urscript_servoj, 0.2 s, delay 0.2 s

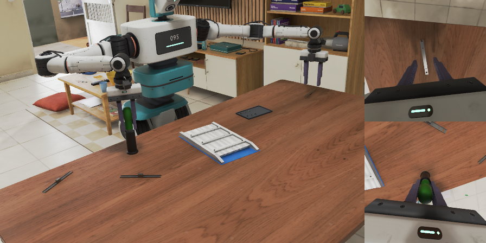R joints 92 95 -92 136 -90 91 -108, 285 -370 113, 0 0 -100, -50 -86 0, 35. L joints 65 69 -58 51 78 -91 -97, 443 648 65, -1 0 -100, 97 23 -1, 55. Torso joints 305. Base. Camera 1553 -1097 722, -73 57 -39, 64 77 -7
servoj([1.6121, 1.6495, -1.5994, 2.3697, -1.5669, 1.5799, -1.8932]) # right
rq_move(186) # right
servoj([1.1314, 1.2013, -1.0164, 0.8828, 1.3666, -1.5875, -1.6997]) # left
rq_move(145) # left
set_torso([0.305])
set_base([0.000, 0.000, 0.0000])

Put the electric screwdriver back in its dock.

servoj([1.6114, 1.6496, -1.5997, 2.3702, -1.5638, 1.5796, -1.8931]) # right
rq_move(132) # right
set_base([0.000, 0.000, -0.0001])
